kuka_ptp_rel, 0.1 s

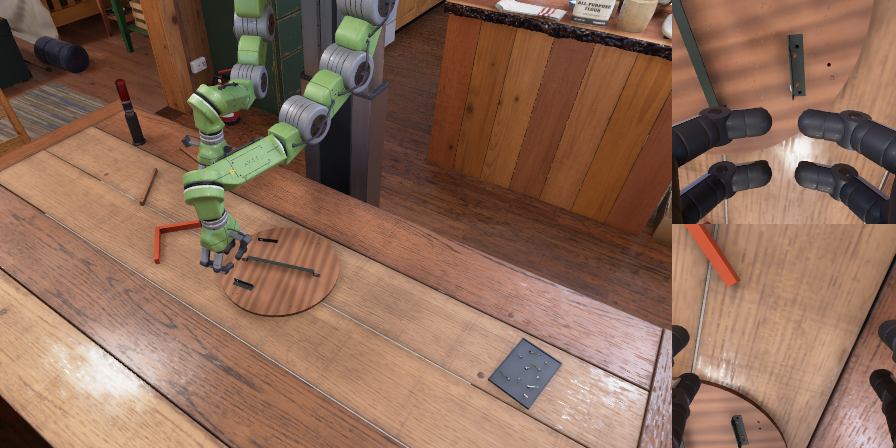R joints -24 -18 45 85 55 -147 -117, 412 -71 880, 3 -6 -100, -95 -31 -1, 121, tips 18 -68 147, 18 69 147, -18 68 147, -18 -69 147. L joints -7 27 25 41 44 -122 -127, 588 130 842, -12 -3 -99, 99 7 -12, 14, tips 18 15 130, 18 -15 131, -18 -15 130, -18 15 131. Torso joints 756. Base. Camera 1112 807 1710, -61 -42 -68, -56 83 0

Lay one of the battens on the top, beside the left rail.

R: PTP_REL {A1 1.24, A2 -1.84, A3 -1.25, A4 3.09, A5 -4.39, A6 2.57, A7 0.87}
R: GRIP(89.6)
R: SET_thumb({thumb_x 0.0, thumb_y 5.1, thumb_z 0.7})
R: SET_index({index_x 0.0, index_y -7.9, index_z 1.2})
R: SET_middle({middle_x 0.0, middle_y -7.9, middle_z 1.2})
R: SET_ring({ring_x 0.0, ring_y 7.9, ring_z 1.2})
L: GRIP(13.5)
